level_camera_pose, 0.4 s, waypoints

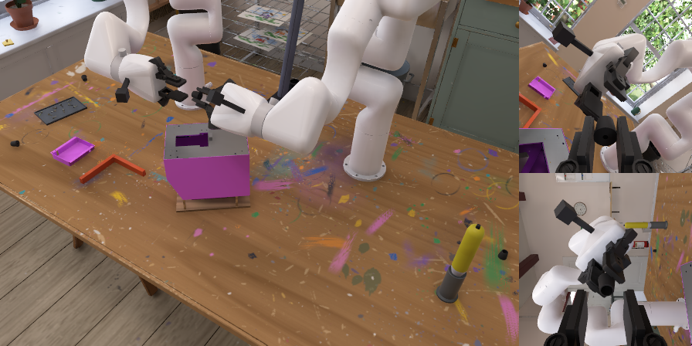R -195 592 968, 83 0 -55, 0 100 0, 32. L -120 592 924, -84 0 55, 38 -71 59, 19. Camera 928, 0 66 75, 100 -1 0
R451648492583500445500600500032 L470648481416500555538429559019

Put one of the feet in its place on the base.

R459648489584500445500600500032 L470648481416500555538429559000
